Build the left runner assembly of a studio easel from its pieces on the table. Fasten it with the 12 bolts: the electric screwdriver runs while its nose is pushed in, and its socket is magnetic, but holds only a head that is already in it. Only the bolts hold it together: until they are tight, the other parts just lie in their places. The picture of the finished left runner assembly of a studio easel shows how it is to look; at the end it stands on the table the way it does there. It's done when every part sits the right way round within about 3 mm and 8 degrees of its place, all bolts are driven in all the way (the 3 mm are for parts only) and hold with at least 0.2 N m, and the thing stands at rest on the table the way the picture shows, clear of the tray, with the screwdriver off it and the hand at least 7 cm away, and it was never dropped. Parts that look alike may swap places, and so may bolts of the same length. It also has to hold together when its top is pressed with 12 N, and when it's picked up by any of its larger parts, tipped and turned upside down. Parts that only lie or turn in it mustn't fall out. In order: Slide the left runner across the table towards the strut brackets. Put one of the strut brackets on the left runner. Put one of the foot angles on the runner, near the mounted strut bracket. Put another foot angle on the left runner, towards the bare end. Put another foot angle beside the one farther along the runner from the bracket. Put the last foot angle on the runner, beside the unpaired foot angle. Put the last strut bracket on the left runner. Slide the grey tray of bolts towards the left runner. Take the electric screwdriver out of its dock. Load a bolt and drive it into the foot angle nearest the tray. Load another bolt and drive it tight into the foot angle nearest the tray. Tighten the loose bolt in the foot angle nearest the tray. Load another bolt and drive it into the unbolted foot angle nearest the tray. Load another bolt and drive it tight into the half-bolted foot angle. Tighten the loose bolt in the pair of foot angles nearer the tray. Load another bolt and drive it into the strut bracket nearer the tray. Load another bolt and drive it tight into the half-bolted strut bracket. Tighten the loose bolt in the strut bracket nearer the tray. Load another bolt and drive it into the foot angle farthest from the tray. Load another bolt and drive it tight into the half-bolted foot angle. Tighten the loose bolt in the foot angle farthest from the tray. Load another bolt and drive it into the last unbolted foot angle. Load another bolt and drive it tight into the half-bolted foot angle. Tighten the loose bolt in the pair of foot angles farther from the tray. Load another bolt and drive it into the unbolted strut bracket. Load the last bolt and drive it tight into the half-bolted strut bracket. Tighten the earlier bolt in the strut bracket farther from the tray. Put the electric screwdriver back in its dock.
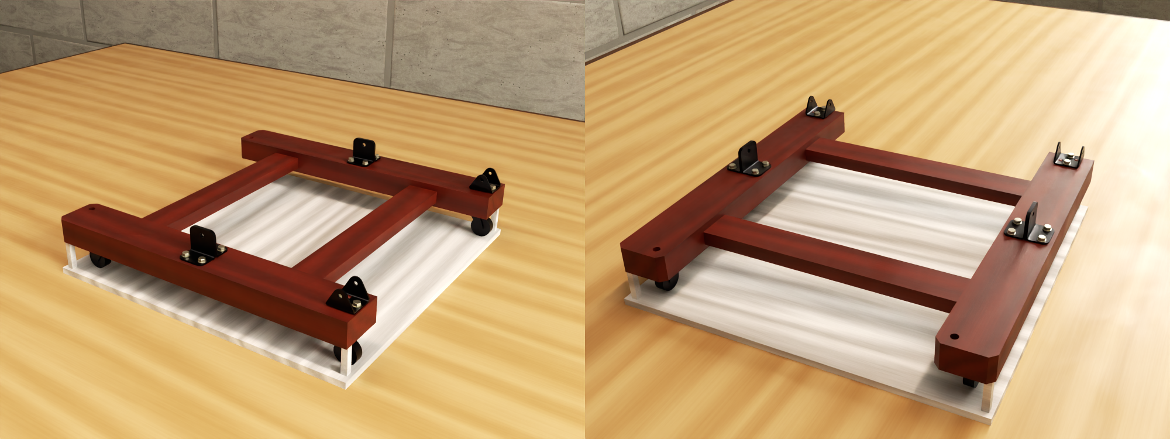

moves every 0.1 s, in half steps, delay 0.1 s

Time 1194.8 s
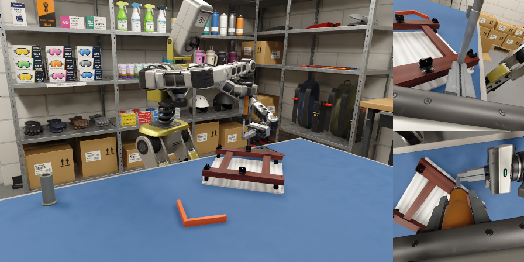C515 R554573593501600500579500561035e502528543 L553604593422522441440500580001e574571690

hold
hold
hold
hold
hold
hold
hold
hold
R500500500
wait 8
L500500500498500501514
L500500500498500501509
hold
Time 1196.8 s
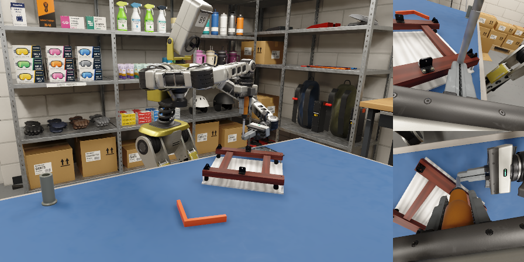C515 R554573593500600500579500561035e502528543 L553604593422521441440500580014e574571690

hold
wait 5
R500496500
R499492498
R499486498
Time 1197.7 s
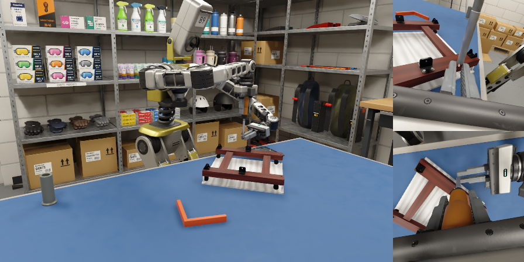C515 R554573593500600500579500561035e502528543 L553604593422521441440500580010e573571690

R500482500
R500480500
R500480500
R500486500
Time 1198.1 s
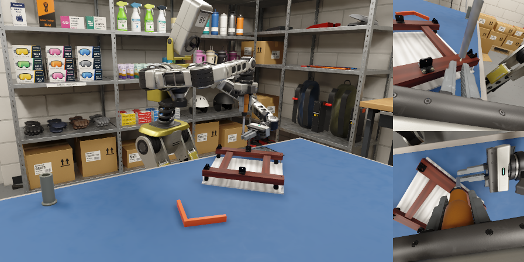C515 R553570592500600500579499561035e501526543 L553604593422521441440500580010e573571690

R500492500
hold
hold
hold
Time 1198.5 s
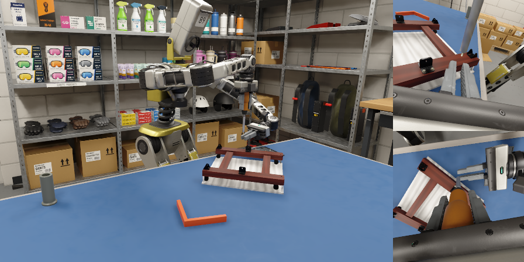C515 R553568592500600500579500561035e501525543 L553604593422521441440500580010e573571690

hold
hold
R498498501
hold
R500498500
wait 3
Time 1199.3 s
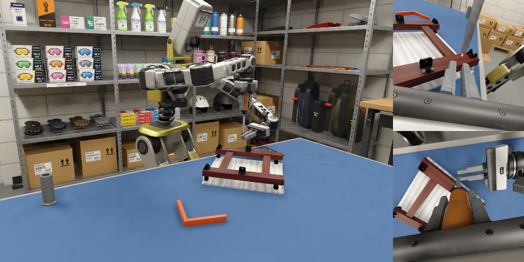C515 R553568592500600500579500561035e502525543 L553604593422521441440500580010e573571690

hold
hold
hold
hold
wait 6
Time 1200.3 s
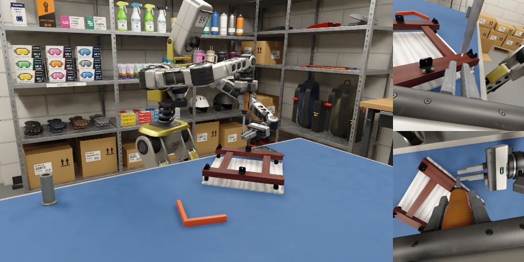C515 R553568592500600500579500561035e502525543 L553604593422521441440500580010e573571690

hold
hold
hold
hold
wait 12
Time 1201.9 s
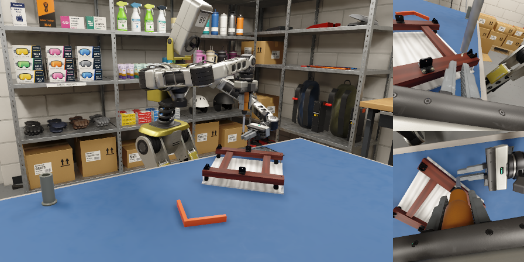C515 R553568592500600500579500561035e502525543 L553604593422521441440500580010e573571690

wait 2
L503500503500500497500
L509498508
L522500513503506495500
L536504517510514484500
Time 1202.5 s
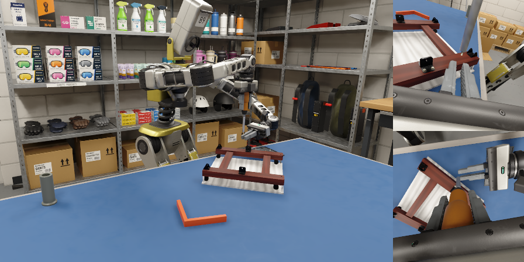C515 R553568592500600500579500561035e502525543 L554604594422522441440500580010e574571691

R500500497 L544512517516526473500
R504502489 L551522516520538459500e530456437
R507506475 L557532514522546449500
R513512457 L563534511521548442500
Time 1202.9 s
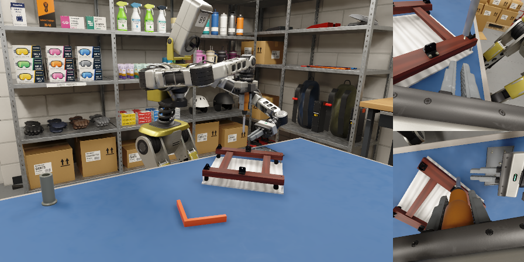C515 R554568592500600500579500561035e501525543 L564606597419544460456502590010e578564682

R515518444 L566534509517550437500
R517522437 L569532506512552434500
R517522437 L571532505504552435500
R513522451 L572528501497552436500
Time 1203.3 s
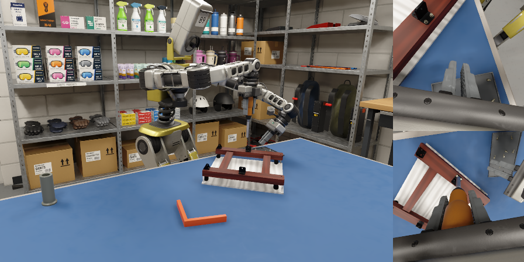C515 R557572580500600500579500561035e498528539 L578614599440580495494502600010e581555666

R508518469 L571524496491550438500e506470492
R504510486 L564522494488546444500
R502504496 L556518494488538452500
L539512496490526467500
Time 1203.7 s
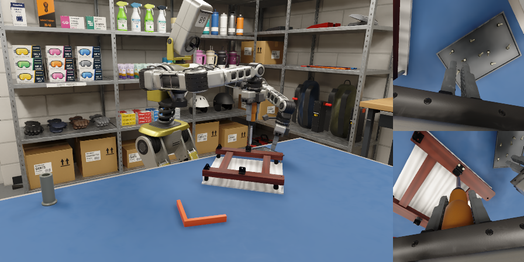C515 R559577572500600500579499561035e496530537 L594619599483598505532501595010e582549663

L521504497493514482500
L509502498496506493500
hold
hold
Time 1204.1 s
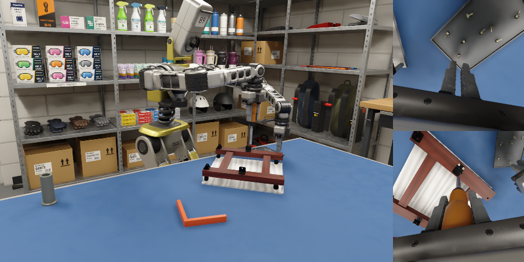C515 R559577572500600500579500561035e496530537 L600621598500600500545500589010e583549666

L498500501
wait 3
L500500500
hold
hold
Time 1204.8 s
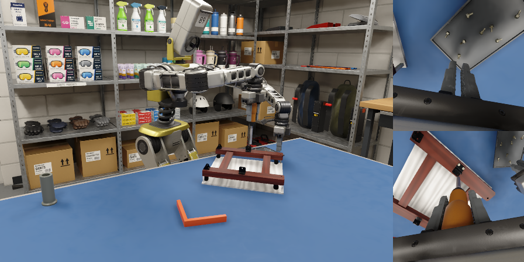C515 R559577572501600500579499561035e496530537 L600621598500600500545500589010e583549666

hold
hold
hold
hold
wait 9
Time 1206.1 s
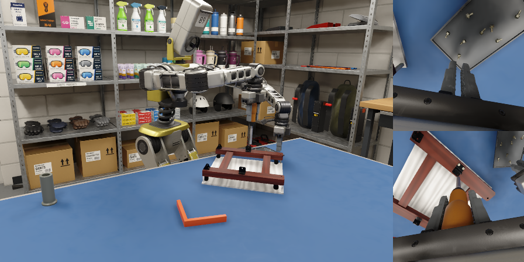C515 R559577572501600500579499561035e496530537 L600621598500600500545500589010e583549666

hold
hold
hold
hold
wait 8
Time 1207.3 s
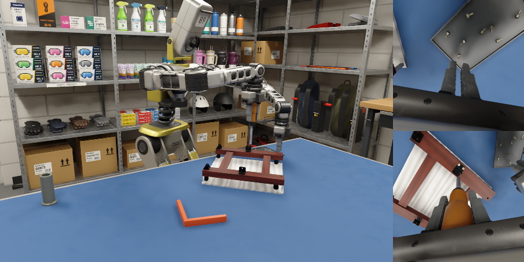C515 R559577572501600500579499561035e496530537 L600621598500600500545500589010e583549666

hold
hold
hold
hold
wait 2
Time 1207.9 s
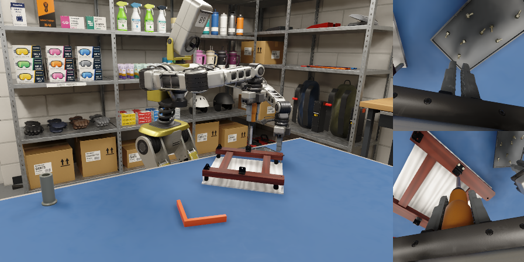C515 R559577572501600500579499561035e496530537 L600621598500600500545500589010e583549666

hold
hold
hold
hold
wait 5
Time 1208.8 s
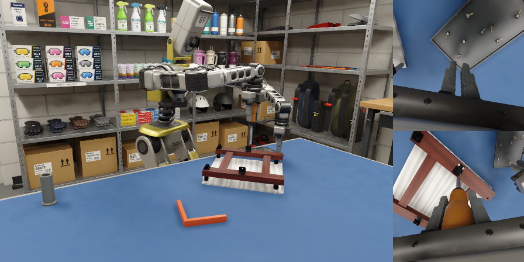C515 R559577572501600500579499561035e496530537 L600621598500600500545500589010e583549666

hold
hold
hold
hold
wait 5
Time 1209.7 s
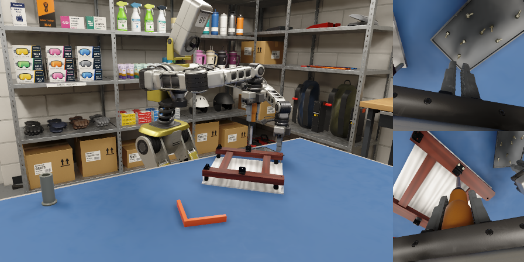C515 R559577572501600500579499561035e496530537 L600621598500600500545500589010e583549666

hold
hold
hold
hold
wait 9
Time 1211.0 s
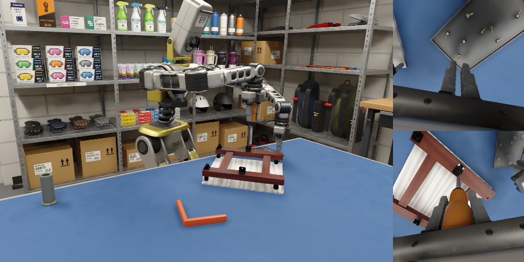C515 R559577572501600500579499561035e496530537 L600621598500600500545500589010e583549666

hold
hold
hold
hold
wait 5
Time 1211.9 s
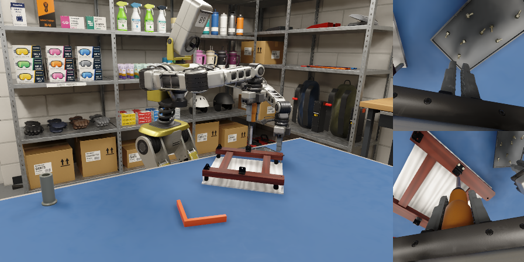C515 R559577572501600500579499561035e496530537 L600621598500600500545500589010e583549666

hold
hold
hold
hold
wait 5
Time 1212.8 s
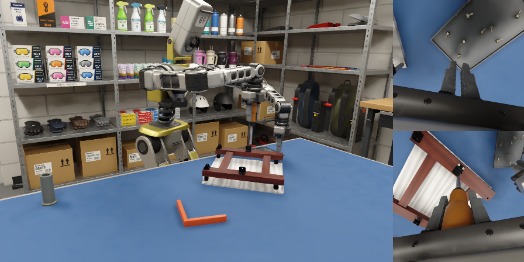C515 R559577572501600500579499561035e496530537 L600621598500600500545500589010e583549666

hold
L496502501
L493506504
L488514508
L484520509
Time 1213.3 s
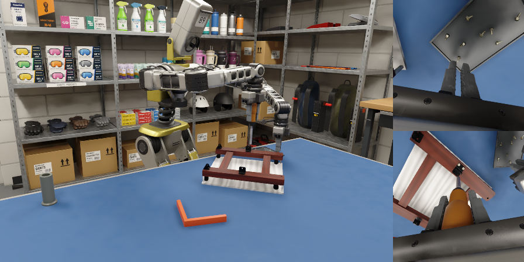C515 R559577572501600500579499561035e496530537 L599622598500600500545500589010e583549666

L485524508
L488524505
L494516502
L500510500
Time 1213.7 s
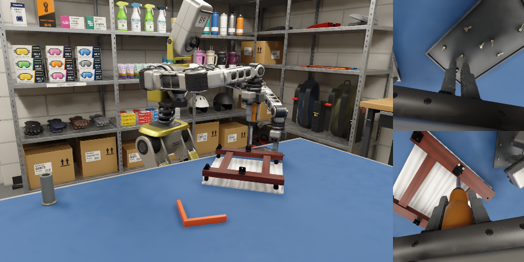C515 R559577572501600500579499561035e496530537 L596627600500600500545500589010e583551668

hold
L500502500
L500502500501500502497
hold
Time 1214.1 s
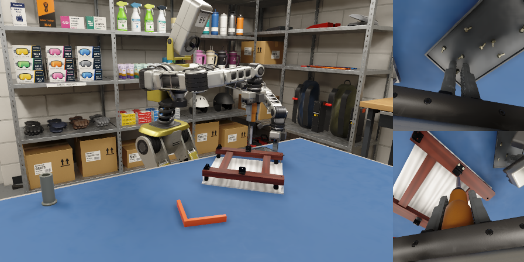C515 R559577572501600500579499561035e496530537 L596628600500600500545500589009e582552667

L500502500500500500500
hold
hold
hold
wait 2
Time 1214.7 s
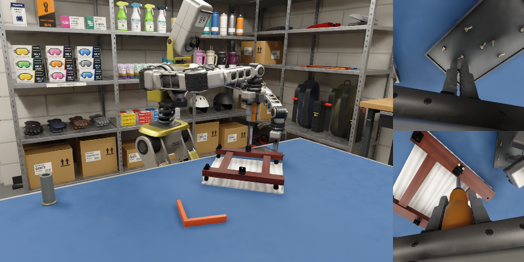C515 R559577572501600500579499561035e496530537 L596628600500600500545500589006e582552667

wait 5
L500500500
L500496500
L498492504
L497488508
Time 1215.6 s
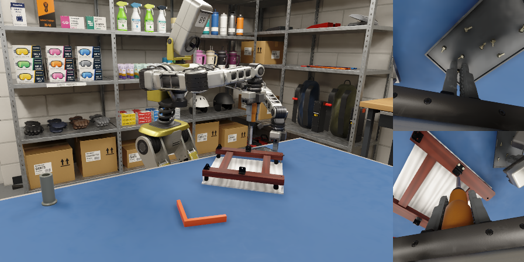C515 R559577572501600500579499561035e496530537 L596627600499600500545500589006e582552667

L493488517
L490490525
L491496529
L491504526e503492524
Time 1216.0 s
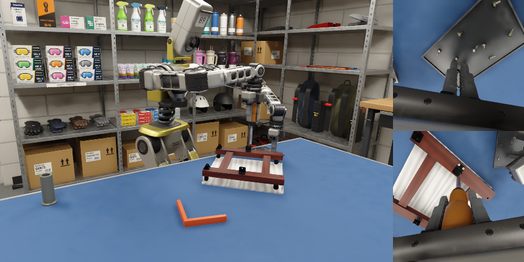C515 R559577572501600500579499561035e496530537 L594625603500600500545500589006e583551672

L493510519
L496510511
L497510505
L500508503
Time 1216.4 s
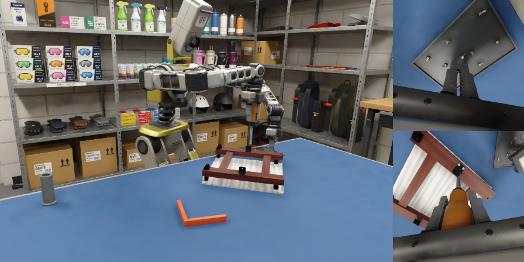C515 R559577572501600500579499561035e496530537 L593627608499600500545500589006e583550676

hold
hold
L500500500500500500505
hold
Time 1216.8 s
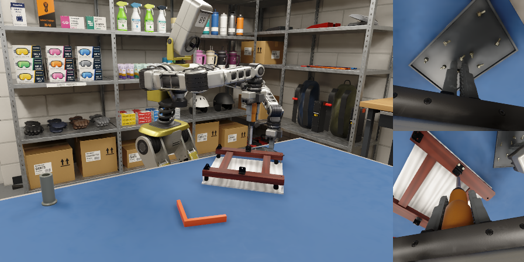C515 R559577572501600500579499561035e496530537 L593628608499600500545500589006e583550676

hold
hold
hold
hold
hold
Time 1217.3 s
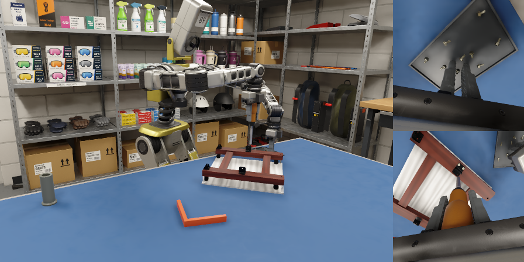C515 R559577572501600500579499561035e496530537 L593628608499600500545500589011e583550676

hold
hold
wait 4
L502496499
L502490499
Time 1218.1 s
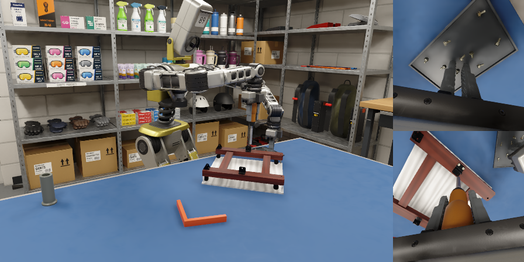C515 R559577572501600500579499561035e496530537 L593628608499600500545500589011e583550676

L506480495
L513474494500500500503
L516474491
L515480492500500500496
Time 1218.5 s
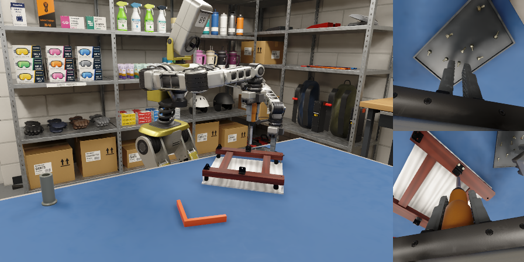C515 R559577572501600500579499561035e496530537 L595623607499600500545500589014e584549675

L512488495
L506494498
hold
hold
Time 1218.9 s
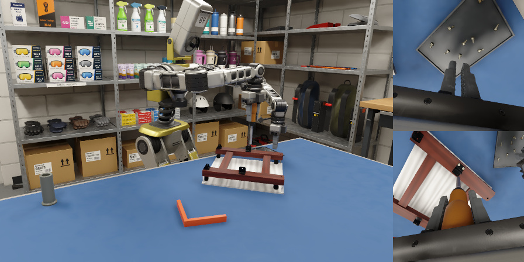C515 R559577572501600500579500561035e496530537 L597621606499600500545500589010e584548674

hold
hold
hold
hold
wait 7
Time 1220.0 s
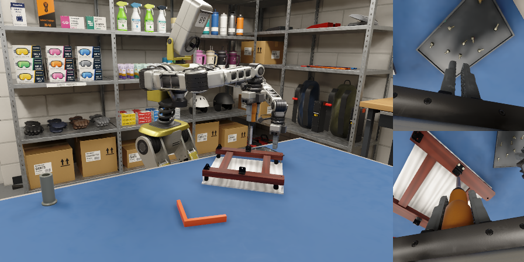C515 R559577572501600500579499561035e496530537 L597621606499600500545500589010e584548674

hold
hold
hold
hold
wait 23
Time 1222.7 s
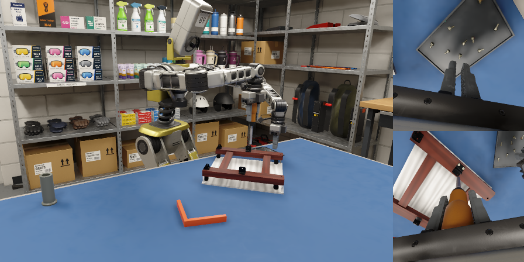C515 R559577572501600500579499561035e496530537 L597621606499600500545500589010e584548674

hold
hold
hold
hold
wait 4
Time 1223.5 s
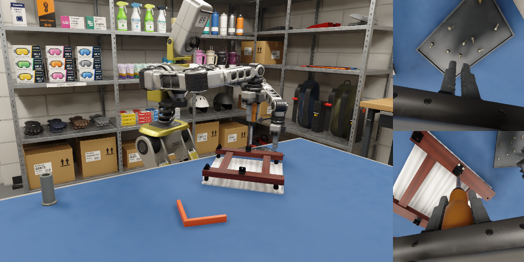C515 R559577572501600500579499561035e496530537 L597621606499600500545500589010e584548674

R500502500 L500502500
R500510500 L501506502
R500518500 L501512502
R500524500 L498518501
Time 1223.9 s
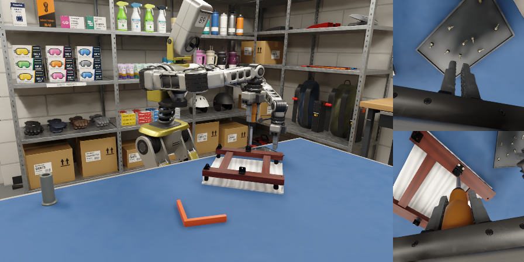C515 R559578572500600500579500561035e496531537 L597621606499600500545500589010e584548674

R499524498 L497522500
R499518498 L500524500
R500510500 L501520502
R501506502 L500514500
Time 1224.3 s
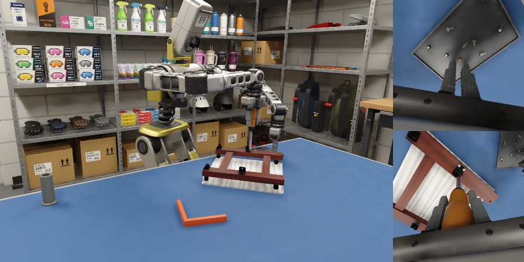C515 R559583572500600500579500561035e496534536 L597626606499600500545500589010e583550674

R501506502
R500506500
R500508500 L500502500499500498496
R498510501
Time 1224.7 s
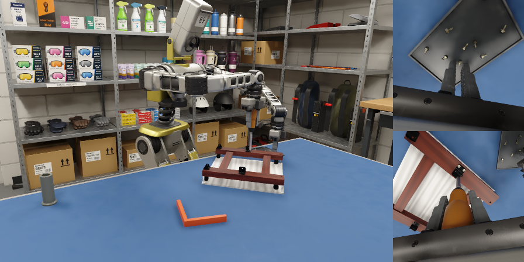C515 R559584572500600500579500561035e496534536 L597628606500600500545500589010e583551673

R498510501 L500502500500500500497
R500510500
R500510500
R502510499
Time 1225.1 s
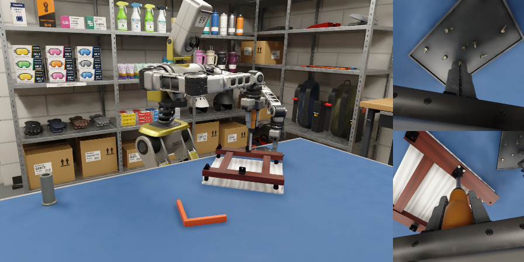C515 R559585572501600500579499561035e496534536 L597628606500600500545500589001e583551674

R502510499
hold
R500506500
hold
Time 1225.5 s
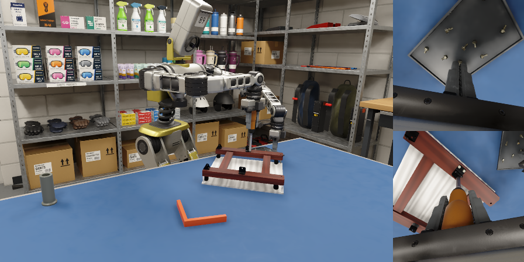C515 R559585572500600500579500561035e496535536 L597628606500600500545500589001e583551673

hold
hold
hold
hold
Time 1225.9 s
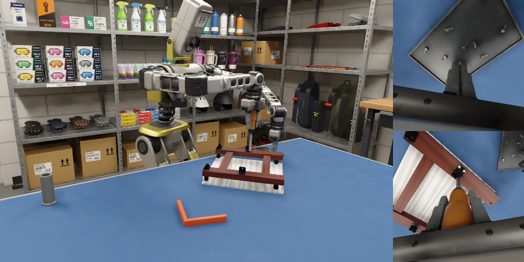C515 R559585572500600500579500561035e496535536 L597628606500600500545500589001e583551673

hold
hold
hold
hold
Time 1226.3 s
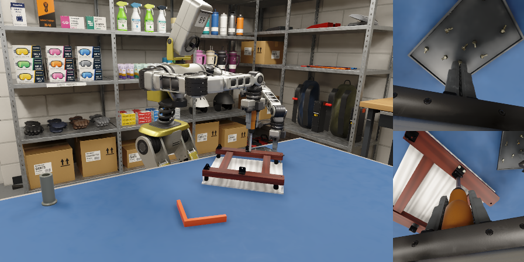C515 R559585572500600500579500561035e496535536 L597628606500600500545500589001e583551674

R499508498
hold
hold
R502508499
hold
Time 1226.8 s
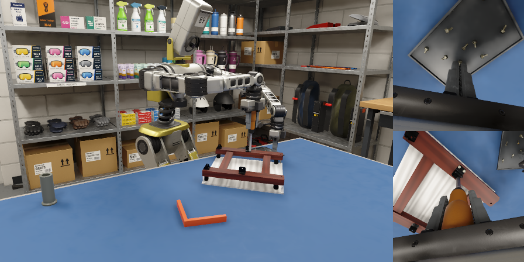C515 R559586572501600500579499561035e496535536 L597628606500600500545500589001e583551674

hold
hold
hold
R500506500
